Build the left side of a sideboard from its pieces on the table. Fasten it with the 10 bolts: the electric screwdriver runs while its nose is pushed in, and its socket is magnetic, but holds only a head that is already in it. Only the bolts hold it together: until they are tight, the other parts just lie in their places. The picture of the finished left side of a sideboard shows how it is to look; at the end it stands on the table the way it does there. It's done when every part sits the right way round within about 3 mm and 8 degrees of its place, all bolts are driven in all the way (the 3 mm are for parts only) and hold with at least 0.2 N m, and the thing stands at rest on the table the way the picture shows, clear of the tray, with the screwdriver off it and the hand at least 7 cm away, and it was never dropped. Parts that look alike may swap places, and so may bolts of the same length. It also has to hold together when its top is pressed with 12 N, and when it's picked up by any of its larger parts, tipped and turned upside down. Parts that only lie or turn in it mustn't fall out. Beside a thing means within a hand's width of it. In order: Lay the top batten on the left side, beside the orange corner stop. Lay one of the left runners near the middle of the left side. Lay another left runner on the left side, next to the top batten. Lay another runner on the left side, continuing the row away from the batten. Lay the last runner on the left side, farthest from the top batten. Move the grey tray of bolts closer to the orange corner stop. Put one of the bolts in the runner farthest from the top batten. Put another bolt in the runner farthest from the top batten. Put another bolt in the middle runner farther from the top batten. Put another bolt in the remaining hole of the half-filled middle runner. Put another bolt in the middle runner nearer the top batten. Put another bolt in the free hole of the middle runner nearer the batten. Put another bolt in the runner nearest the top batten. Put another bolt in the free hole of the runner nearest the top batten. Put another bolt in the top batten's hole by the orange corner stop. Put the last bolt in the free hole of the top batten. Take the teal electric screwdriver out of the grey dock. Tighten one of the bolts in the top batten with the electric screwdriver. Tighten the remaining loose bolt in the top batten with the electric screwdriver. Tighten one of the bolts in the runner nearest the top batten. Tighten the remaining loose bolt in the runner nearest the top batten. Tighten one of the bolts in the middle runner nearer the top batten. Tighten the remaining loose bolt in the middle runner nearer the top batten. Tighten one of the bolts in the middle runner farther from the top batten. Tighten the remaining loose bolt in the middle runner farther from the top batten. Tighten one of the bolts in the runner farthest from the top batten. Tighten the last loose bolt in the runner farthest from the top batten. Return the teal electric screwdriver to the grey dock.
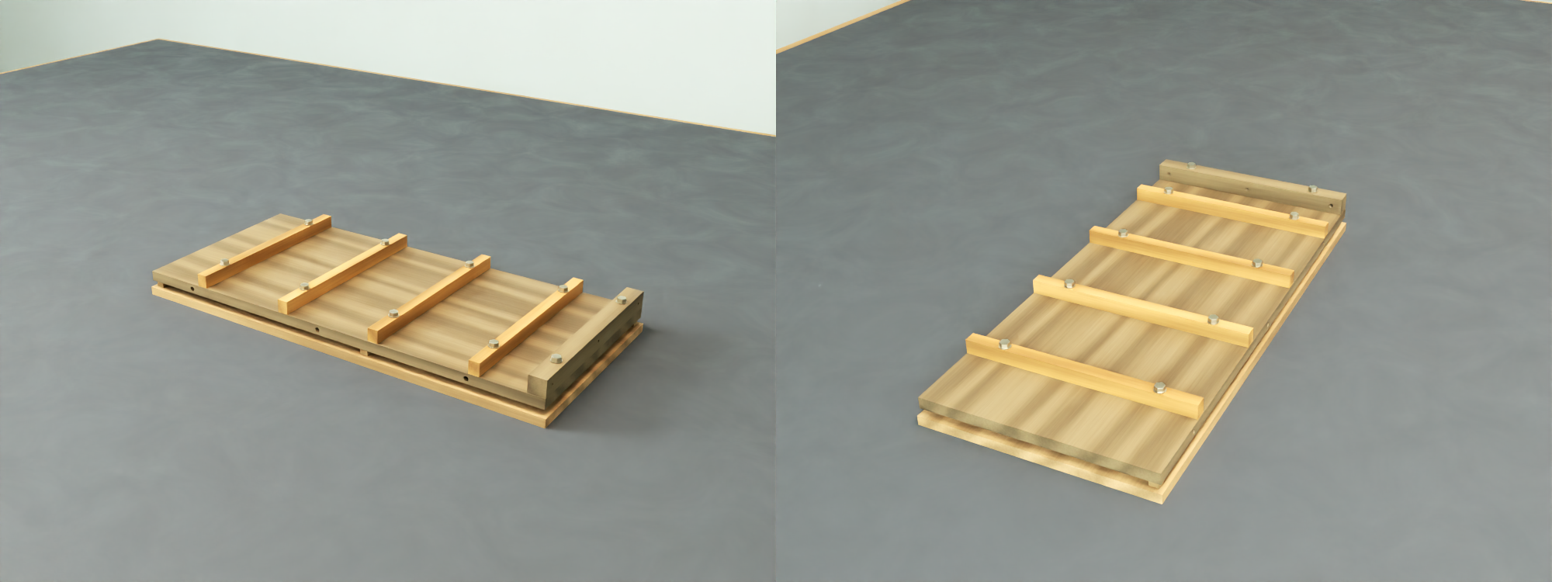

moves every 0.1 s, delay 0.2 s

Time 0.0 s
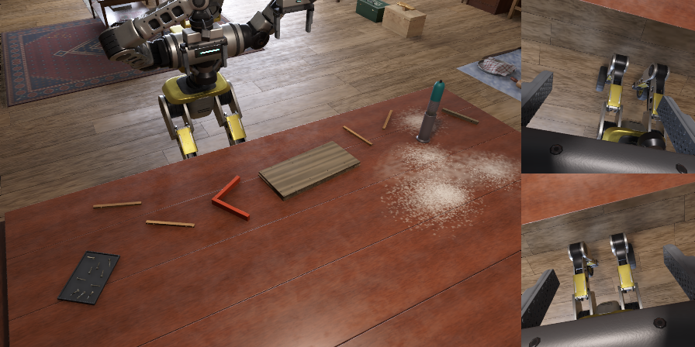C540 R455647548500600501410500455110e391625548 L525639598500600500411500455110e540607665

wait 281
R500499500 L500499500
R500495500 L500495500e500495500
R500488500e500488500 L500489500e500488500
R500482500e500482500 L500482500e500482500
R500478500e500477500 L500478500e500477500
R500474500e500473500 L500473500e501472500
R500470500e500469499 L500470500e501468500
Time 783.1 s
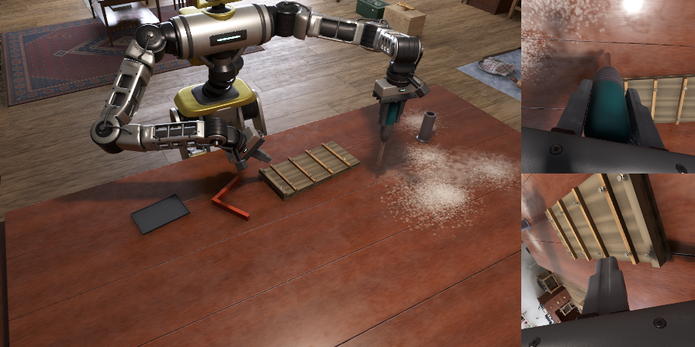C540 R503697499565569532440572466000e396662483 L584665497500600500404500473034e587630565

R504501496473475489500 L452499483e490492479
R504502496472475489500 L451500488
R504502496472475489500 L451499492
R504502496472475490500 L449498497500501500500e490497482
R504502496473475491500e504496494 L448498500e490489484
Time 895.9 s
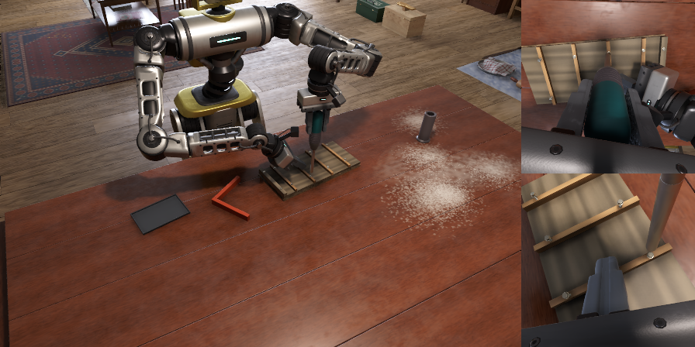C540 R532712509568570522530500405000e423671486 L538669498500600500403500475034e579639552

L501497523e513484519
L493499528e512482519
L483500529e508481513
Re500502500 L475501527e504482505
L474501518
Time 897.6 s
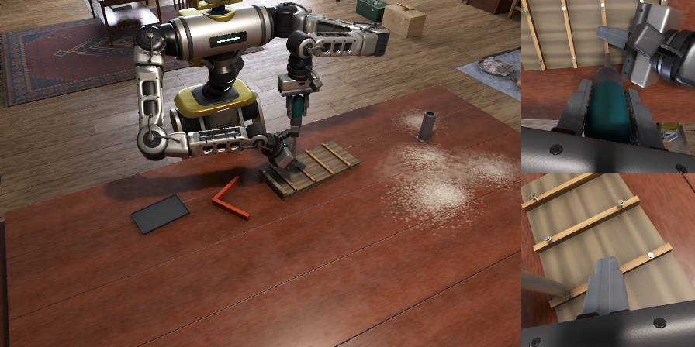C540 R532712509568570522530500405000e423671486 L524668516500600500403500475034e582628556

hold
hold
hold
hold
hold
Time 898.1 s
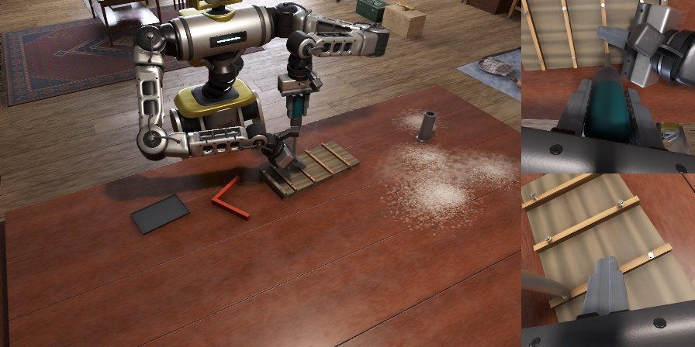C540 R532712509569570522530500405000e423671486 L524668516500600500403500475034e582628556

hold
hold
hold
hold
hold
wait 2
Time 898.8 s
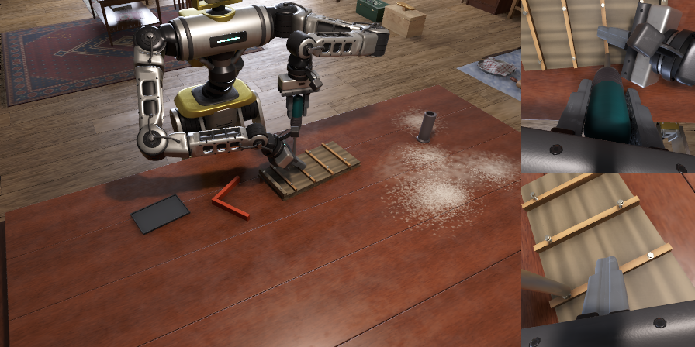C540 R532712509569570522530500405000e423671486 L524668516500600500403500475034e582628556

hold
hold
hold
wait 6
L500501501
L499505504
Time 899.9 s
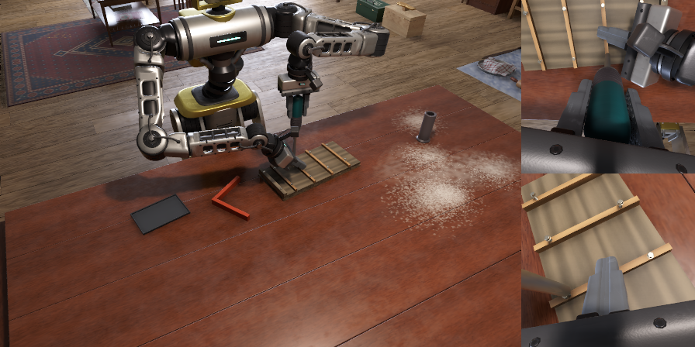C540 R532712509569570522530500405000e423671486 L524668516500600500403500475034e582628556

L498508506e502500503
L498506504
hold
L500499500
hold
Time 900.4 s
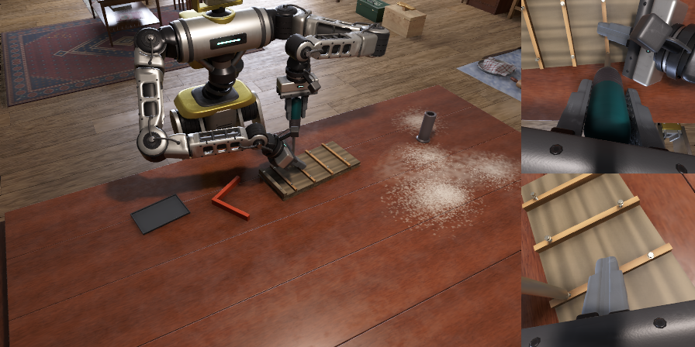C540 R532712509568570522530500405000e423672485 L523671518500600500403500475034e583628557

hold
hold
hold
hold
hold
hold
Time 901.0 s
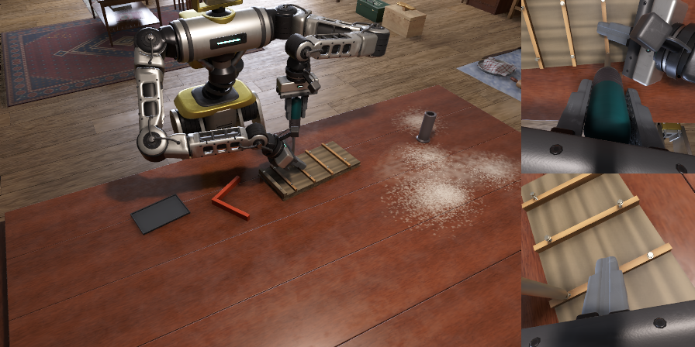C540 R532712509568570522530500405000e423672485 L523671518500600500403500475034e583628557

hold
hold
hold
L500501500
L500503500
L501505500
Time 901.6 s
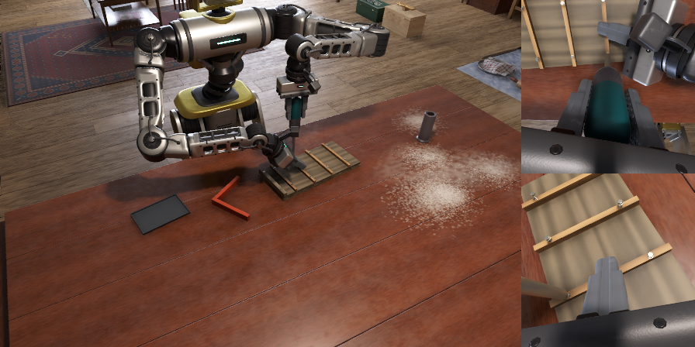C540 R532712509568570522530500405000e423672485 L523671518500600500403500475034e583628557

L501505500
L500505500
L500505500
hold
L500503500
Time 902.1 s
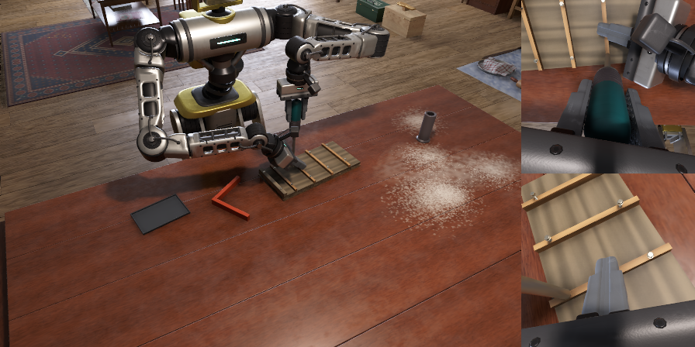C540 R532712509568570522530500405000e423672485 L523673518500600500403500475034e583629557

L500504501
L500504500
L500504500
hold
L500504500
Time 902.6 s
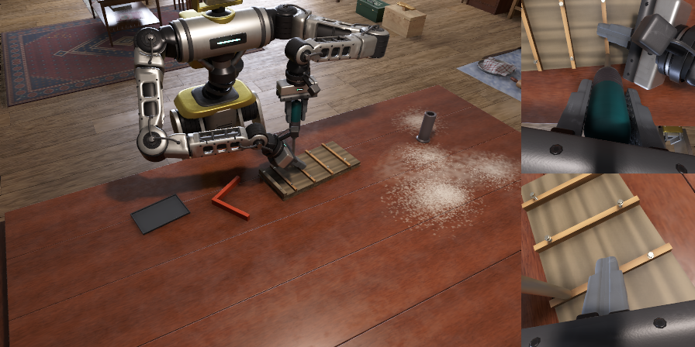C540 R532712509568570522530500405000e423672485 L523674518500600500403500475034e583630557

hold
L500504500
hold
L500505500
hold
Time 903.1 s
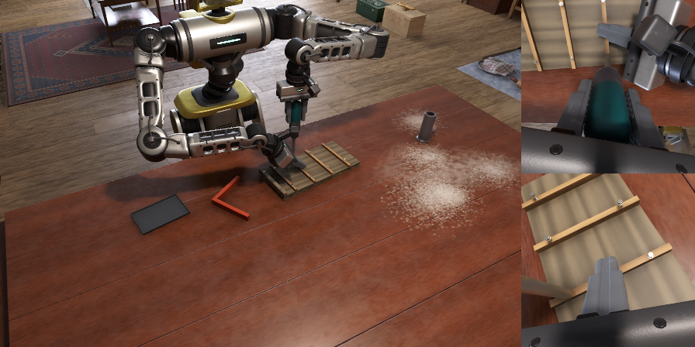C540 R532712509568570522530500405000e423672485 L523674518501600500403501475034e583630557

hold
hold
hold
hold
hold
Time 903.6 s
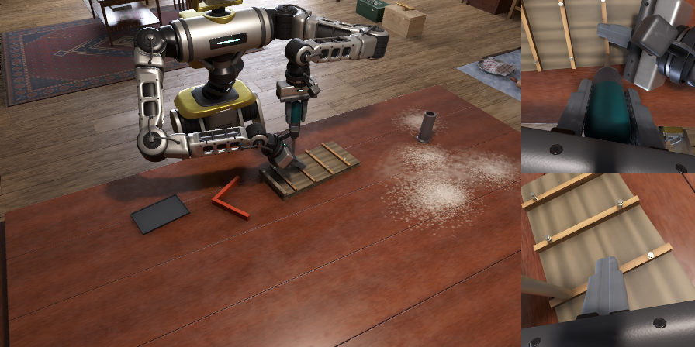C540 R532712509568570522530500405000e423672485 L523674518501600500403501475034e583630557

L500505501
hold
hold
hold
L500505500
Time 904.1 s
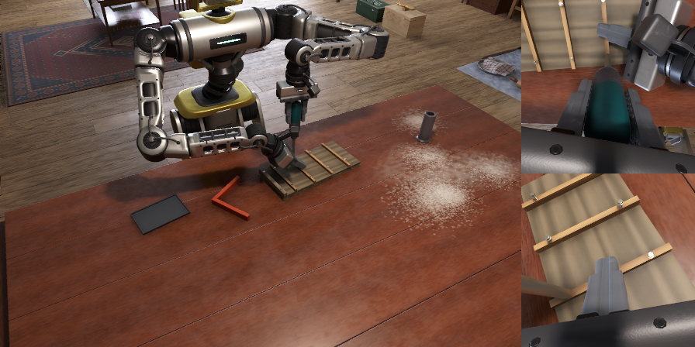C540 R532712509568570522530500405000e423672485 L523674518501600500403501475034e583630557

hold
hold
hold
L500505500
hold
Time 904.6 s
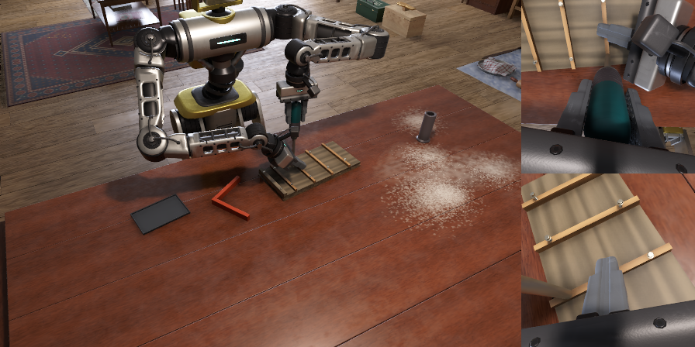C540 R532712509568570522530500405000e423672485 L523674518501600500403501475034e583630557

hold
hold
L500505500
hold
L500505500
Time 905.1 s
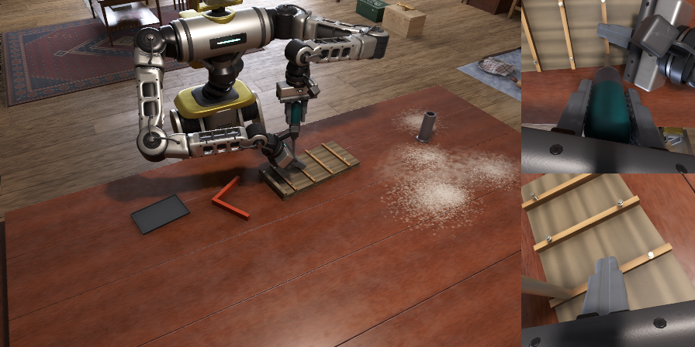C540 R532712509568570522530500405000e423672485 L523675518501600500403501475034e583630557

hold
hold
L500505501
hold
L500505500
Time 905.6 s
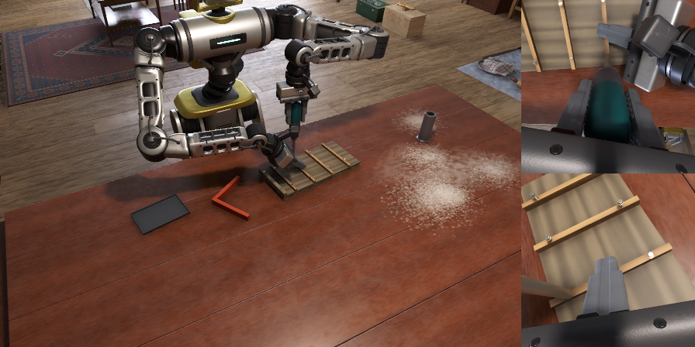C540 R532712509568570522530500405000e423672485 L523675518501600500403501475034e583630557

hold
L500505500
hold
hold
hold
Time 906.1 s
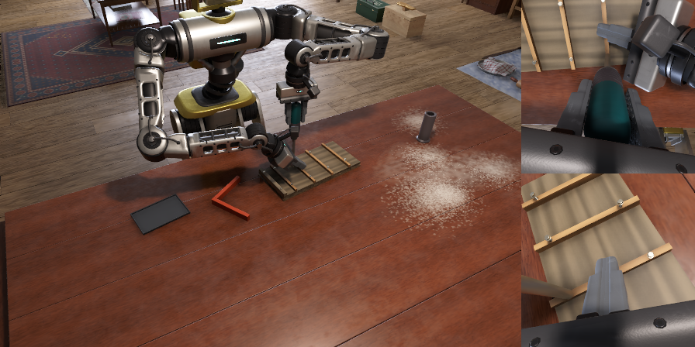C540 R532712509568570522530500405000e423672485 L523675518501600500403501475034e583630557

hold
hold
hold
hold
hold
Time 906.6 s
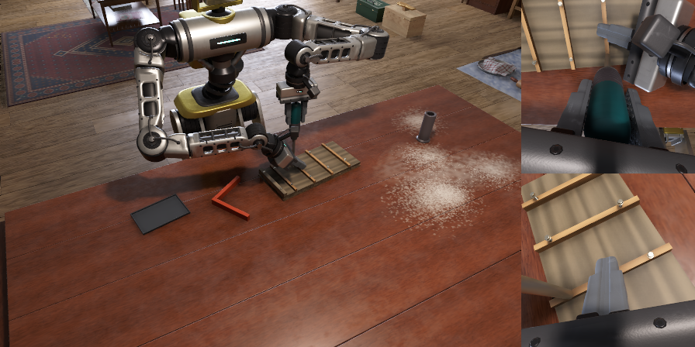C540 R532712509568570522530500405000e423672485 L523675518501600500403501475034e583630557

hold
L500505500
hold
hold
hold
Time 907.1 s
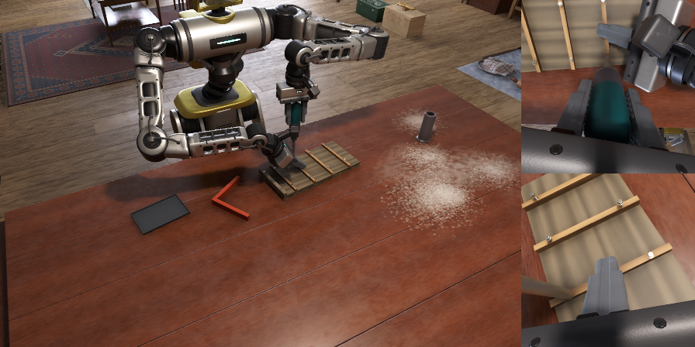C540 R532712509568570522530500405000e423672485 L523675518501600500403501475034e583630557

hold
hold
hold
hold
hold
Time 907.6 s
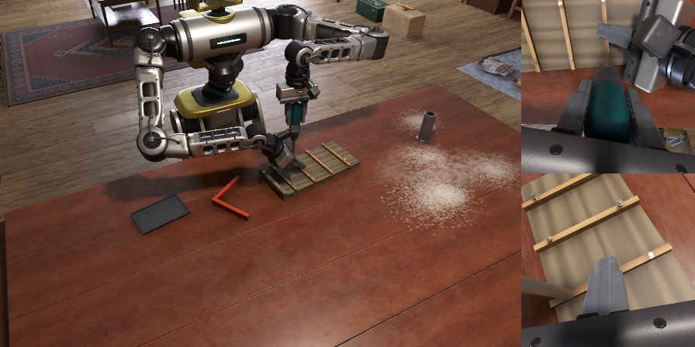C540 R532712509568570522530500405000e423672485 L523675518501600500403501474034e583630557

hold
hold
Le488559497
hold
hold
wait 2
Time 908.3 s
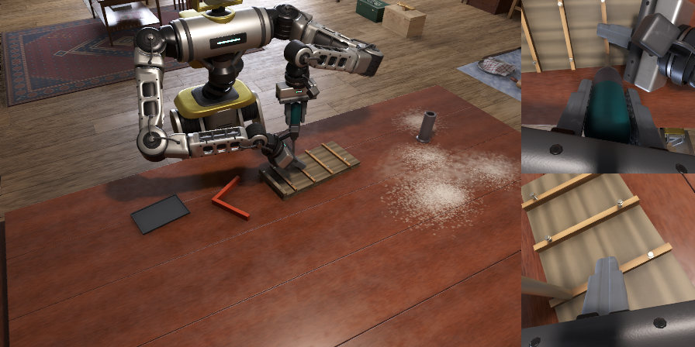C540 R532712509568570522530500405000e423671485 L523675518501600500403501475034e580645556

hold
hold
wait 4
L500504500
L500503500
L500500500e503494501
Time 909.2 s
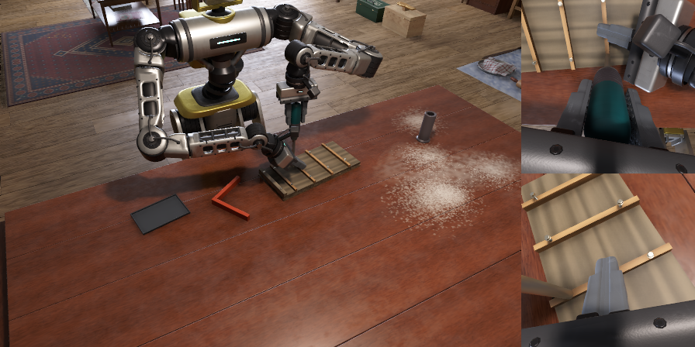C540 R532712509568570522530500405000e423672485 L523675518501600500403501475034e580645556

L500497500e504489501
L501494500e504487500
L501490500e504483500
R498504500 L501485501e504479500
R498500501 L504485502
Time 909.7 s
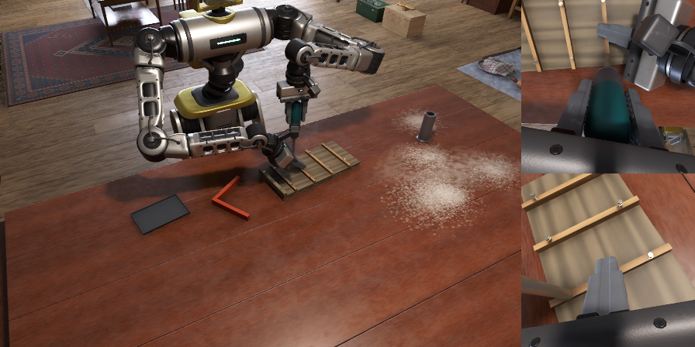C540 R532712509569570522530500405000e423672485 L524674518500600500403500475034e581641556

R501495502 L509489504e507484510
R508490505 L517492508e512479521
R516489509 L523495512e515480530
R523493515 L527498513
R526497517 L526500512
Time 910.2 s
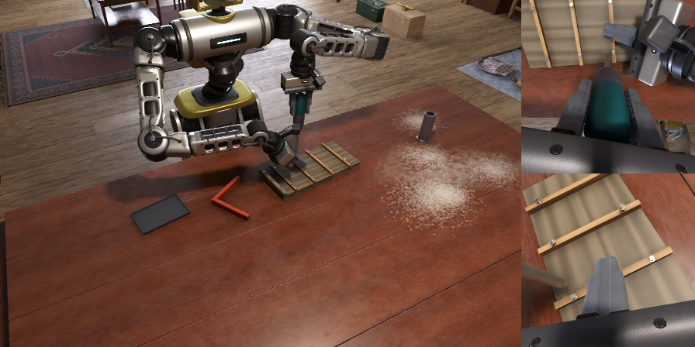C540 R533710510568570522530501405000e425671485 L528668520500600500403500475034e585631560

R524502515 L519500509
R518507511 L512500506
R510510507
R505510504
R502508502
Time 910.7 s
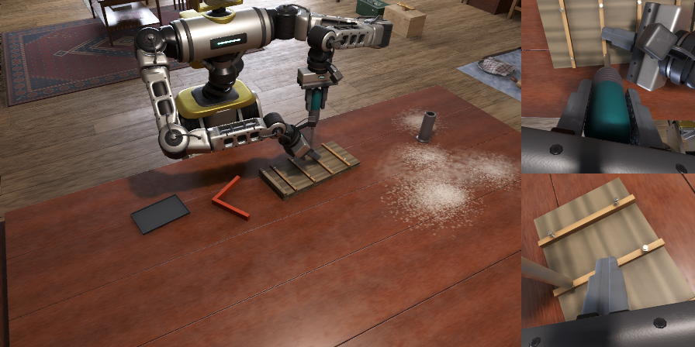C540 R545710518567571522530501405000e439673490 L539668525500600500403500475034e590629575

R500506500 L500499500
R500506500
hold
hold
hold
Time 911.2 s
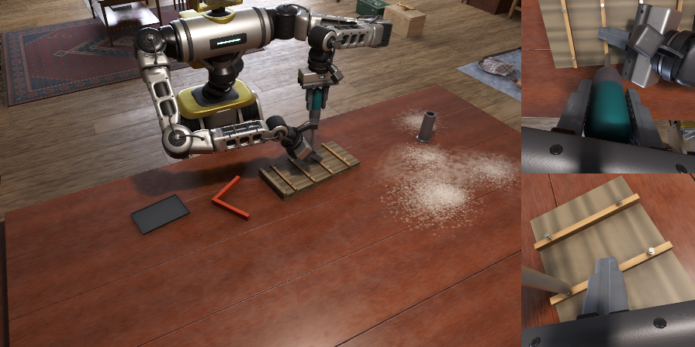C540 R547712519568570522530500405000e439673491 L539668525500600500403500475034e590629574

hold
hold
hold
hold
hold
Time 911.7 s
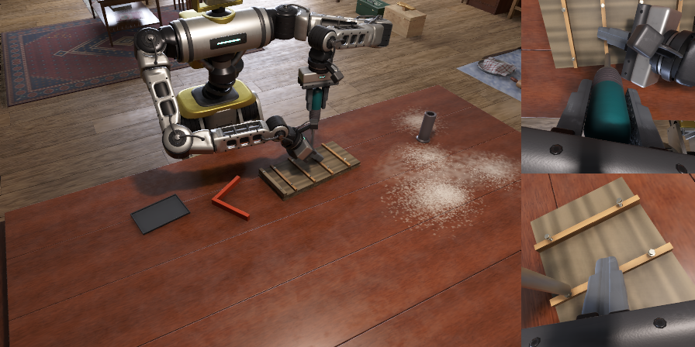C540 R547712519568570522530500405000e439674491 L539668525500600500403500475034e590629575

hold
hold
hold
hold
hold
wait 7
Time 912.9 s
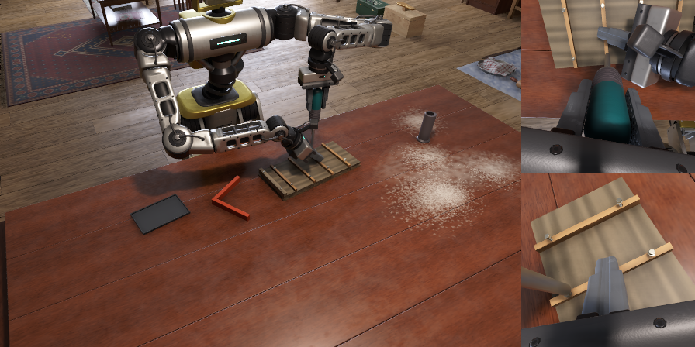C540 R547712519568570522530500405000e439674491 L539668525500600500403500475034e590629575

hold
hold
hold
hold
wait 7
L500501501
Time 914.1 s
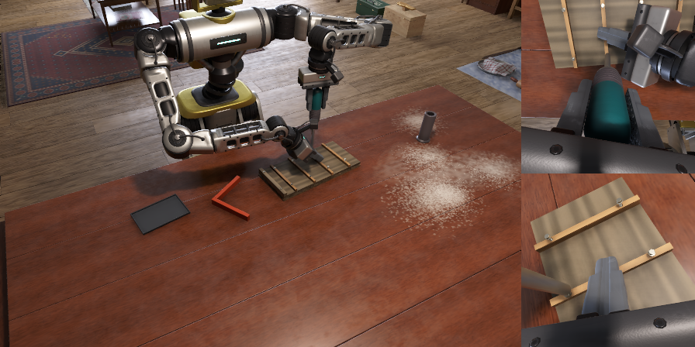C540 R547712519568570522530500405000e439674491 L539668525500600500403500475034e590629574

L499506504
L498510506
L499507504
hold
hold
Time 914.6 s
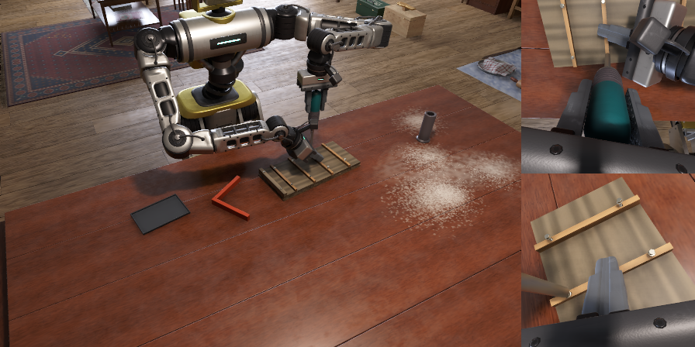C540 R547712519568570522530500405000e439674491 L539671527500600500403500475034e590630576

L500499500
hold
hold
hold
hold
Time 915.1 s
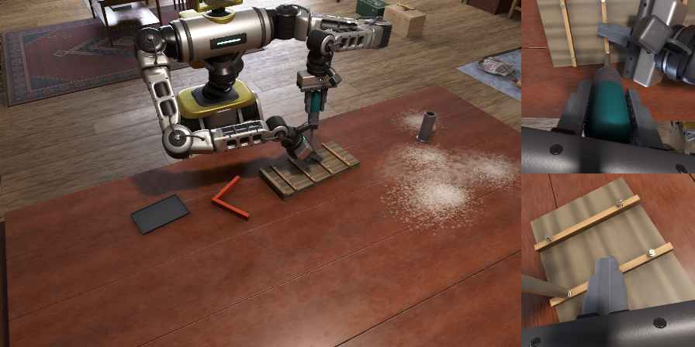C540 R547712519568570522530500405000e439674491 L539671527500600500403500475034e590630576

hold
hold
hold
hold
hold
L500500500
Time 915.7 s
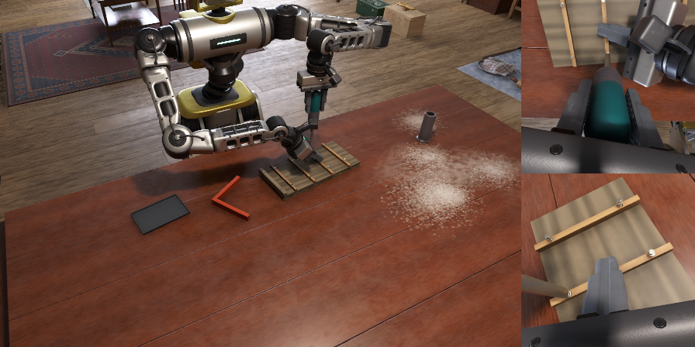C540 R547712519568570522530500405000e439674491 L539671527500600500403500475034e590630576

L500502500
L500503500
L501503500
L501504500
L500504500
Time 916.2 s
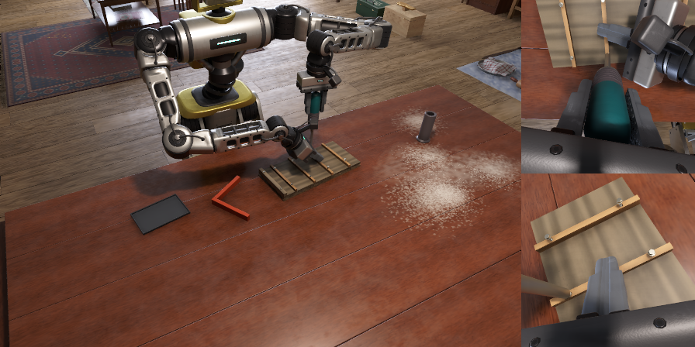C540 R547712519568570522530500405000e439674491 L539672527500600500403500475034e590631576

L500504500
hold
hold
L500503500
L500504500
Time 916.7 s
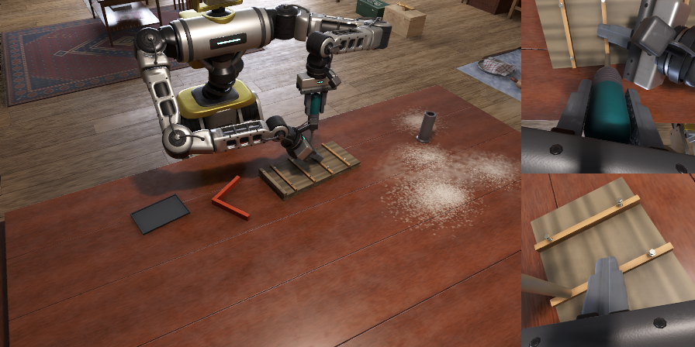C540 R547712519568570522530500405000e439674491 L539673527500600500403500475034e590631576

hold
hold
L501504500
hold
hold
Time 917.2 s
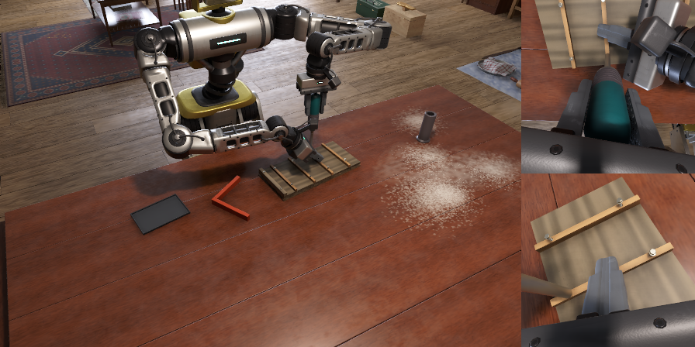C540 R547712519568570522530500405000e439674491 L539673527500600500403500475034e590631576

L500504500
hold
L500504500
hold
L500505500
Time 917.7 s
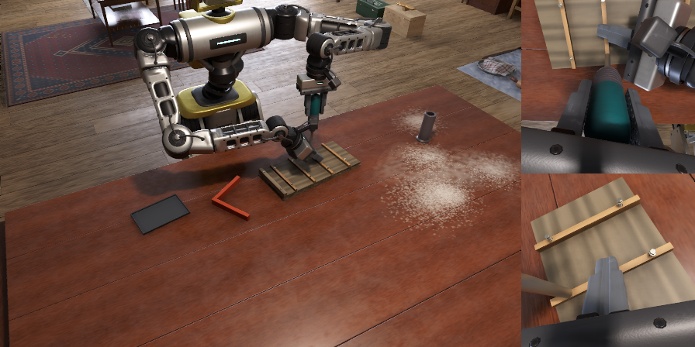C540 R547712519568570522530500405000e439674491 L539674527500600500403500475034e590631576

hold
hold
hold
hold
hold
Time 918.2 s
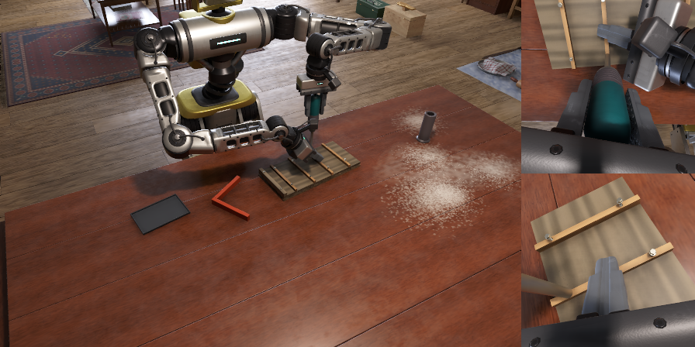C540 R547712519568570522530500405000e439674491 L539674527501600500403501475034e590631576

L501505500
hold
hold
hold
hold
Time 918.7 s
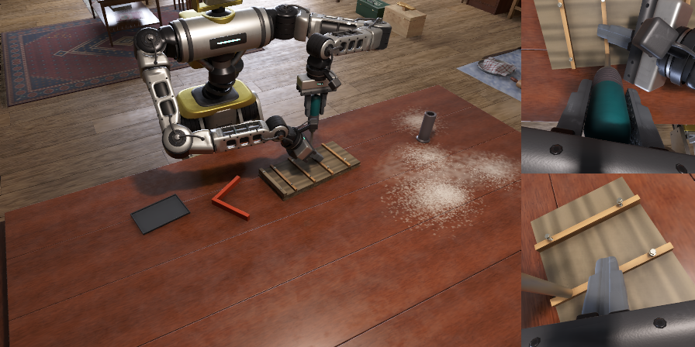C540 R547712519568570522530500405000e439674491 L539674527500600500403500475034e590632576

hold
hold
hold
L500504501
hold
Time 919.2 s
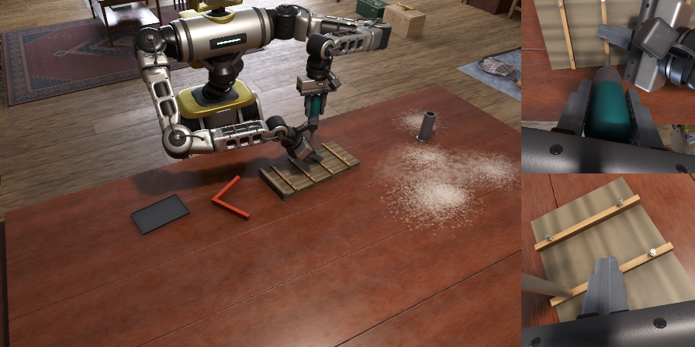C540 R547712519568570522530500405000e439674491 L539674527500600500403500475034e590632576

hold
hold
hold
L500505500
hold
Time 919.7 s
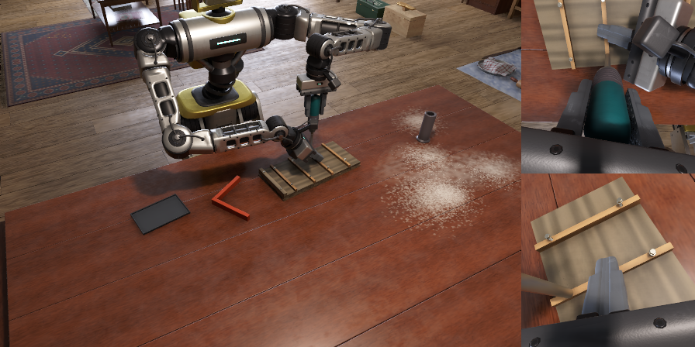C540 R547712519568570522530500405000e439674491 L539674527500600500403500475034e590632576

hold
hold
hold
hold
hold
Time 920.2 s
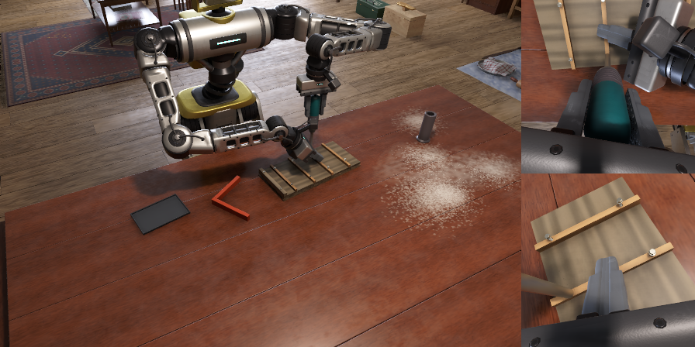C540 R547712519568570522530500405000e439674491 L539675527501600500403501475034e590632576

L501504500
L501505500
hold
L500504500
hold
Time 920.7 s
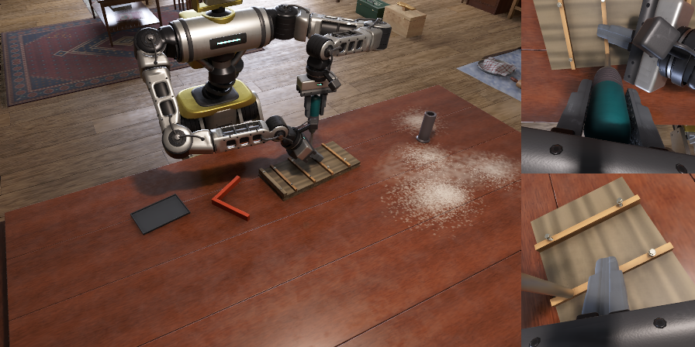C540 R547712519568570522530500405000e439674491 L539675527500600500403500475034e590632577

hold
L500505500
hold
L501504500
hold
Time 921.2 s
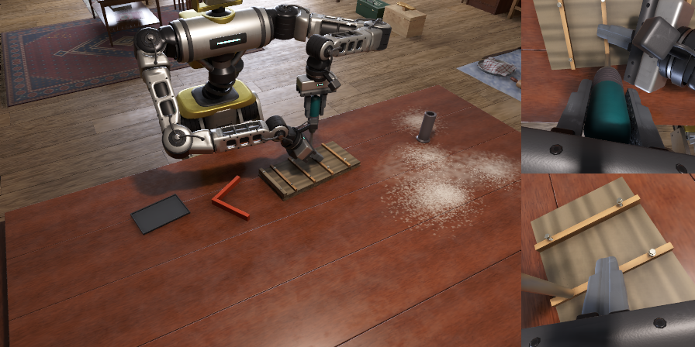C540 R547712519568570522530500405000e439674491 L539675527501600500403501475034e590632576

hold
L500504500
hold
hold
hold
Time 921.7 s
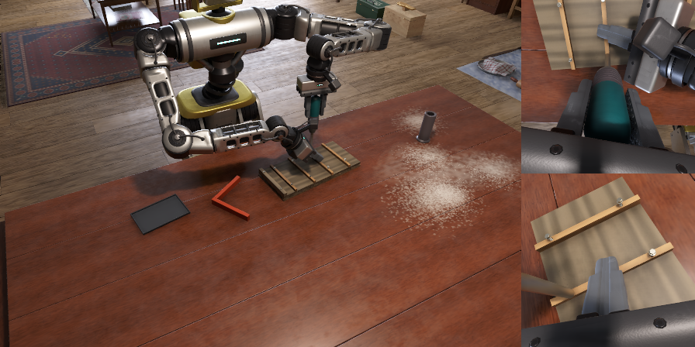C540 R547712519568570522530500405000e439674491 L539675527500600500403500475034e590632576

hold
hold
hold
hold
Le489556493
